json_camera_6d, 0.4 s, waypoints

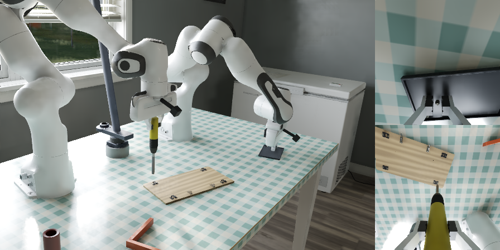R -114 -1 1259, -3 95 30, -59 23 -77, 29. L 406 104 1723, -5 95 31, -46 25 -85, 12. Camera 635, 5 -95 -31
{"right": {"position": [-0.114, -0.001, 1.259], "rotation": [0.806, 0.205, -0.556, -0.592, 0.225, -0.774], "gripper": 0.029}, "left": {"position": [0.406, 0.104, 1.723], "rotation": [0.887, 0.187, -0.423, -0.459, 0.254, -0.851], "gripper": 0.012}}

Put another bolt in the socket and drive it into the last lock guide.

{"right": {"position": [-0.114, -0.001, 1.259], "rotation": [0.805, 0.205, -0.556, -0.592, 0.225, -0.774], "gripper": 0.000}, "left": {"position": [0.402, 0.090, 1.722], "rotation": [0.887, 0.186, -0.423, -0.459, 0.254, -0.851], "gripper": 0.012}}
